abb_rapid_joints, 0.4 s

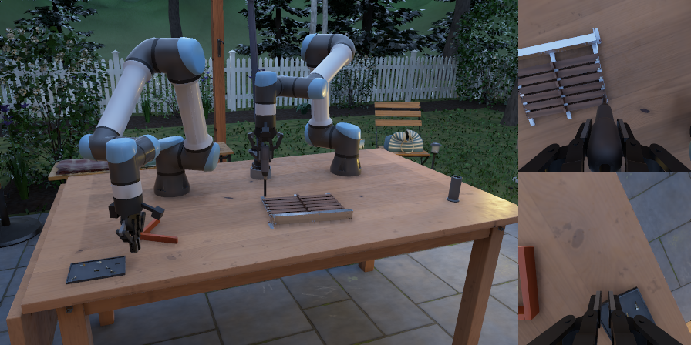R joints -31 21 108 129 89 -93, 605 -586 67, 0 3 -100, 88 -48 -2, 9. L joints 50 12 98 111 90 31, 318 -94 208, 2 -1 -100, -33 -94 0, 34. Camera 1638 -570 612, -90 31 -32, 32 95 1
T_ROB_R: MoveAbsJ [-31.1,21.2,108.5,128.7,89.2,-92.6], vmax, fine, tool0;
T_ROB_R: g_MoveTo 8.9;
T_ROB_L: MoveAbsJ [50.1,11.6,98.2,111.1,90.4,30.5], vmax, fine, tool0;
T_ROB_L: g_MoveTo 34.2;

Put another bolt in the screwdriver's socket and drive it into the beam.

T_ROB_R: MoveAbsJ [-43.0,28.9,96.0,113.7,76.6,-130.0], vmax, fine, tool0;
T_ROB_R: g_MoveTo 10.0;
T_ROB_L: MoveAbsJ [50.1,11.7,98.4,111.2,90.4,30.6], vmax, fine, tool0;
T_ROB_L: g_MoveTo 24.4;
